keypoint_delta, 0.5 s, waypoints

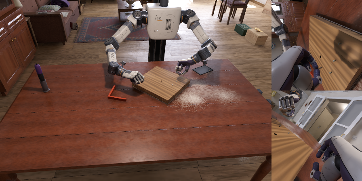R 38 775 1054, 58 78 -24, 71 -63 -32, 4, tips 18 33 106, 18 61 108, 7 44 74, -10 40 66, -21 39 60. L 306 748 1126, -48 70 -53, 65 -13 -75, 0, tips 18 -40 106, 19 -54 107, 6 -44 70, -10 -41 62, -21 -40 56. Base. Camera 856, 0 62 78, 100 0 0

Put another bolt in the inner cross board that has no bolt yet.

R496504501502499497496505500t500500500i500500500m500500500r500500499l500500500 L432540438479454474478455473t500499499i500502499m500500500r500500500l500500500
